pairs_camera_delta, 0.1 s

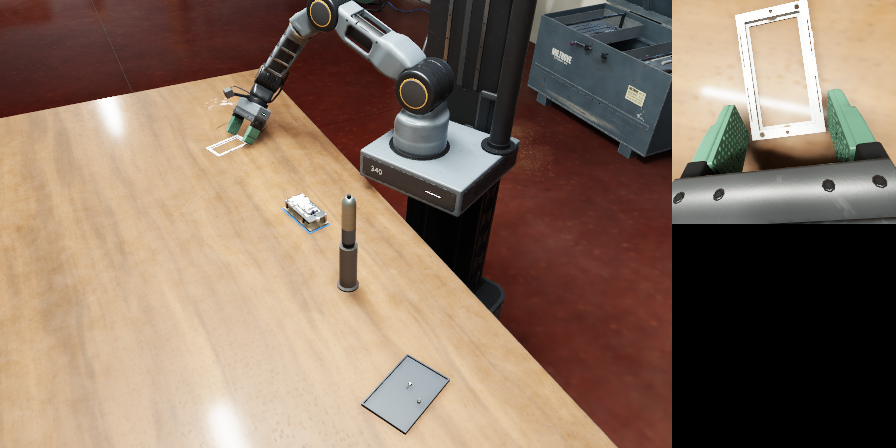R -286 -268 1835, -47 88 11, -69 -44 58, 70. Base. Camera 934, 0 -79 -61

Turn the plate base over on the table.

position x=+0 y=+0 z=+0 grip=-1 | base forward=+0 left=+0 turn_left=+0.0
